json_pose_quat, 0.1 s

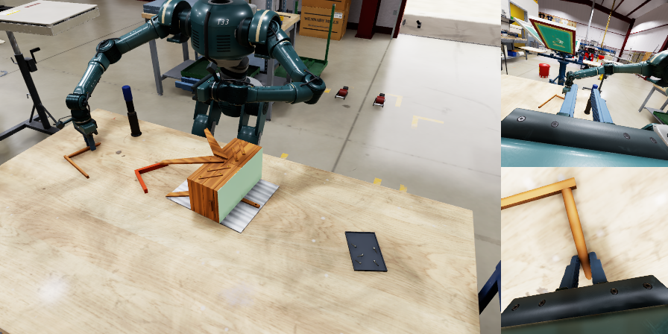R 529 -377 12, 0 0 -100, -30 -95 0, 20. L 458 82 365, 0 -100 -1, -100 0 0, 26. Base. Camera 1363 753 860, -72 -33 -61, -42 91 1
{"right": {"position": [0.529, -0.377, 0.012], "rotation": [0.001, -0.989, 0.151, 0.001], "gripper": 0.020}, "left": {"position": [0.458, 0.082, 0.365], "rotation": [0.498, 0.501, -0.502, 0.499], "gripper": 0.026}, "base": [0.000, 0.000, 0.000]}

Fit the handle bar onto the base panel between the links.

{"right": {"gripper": 0.000}}
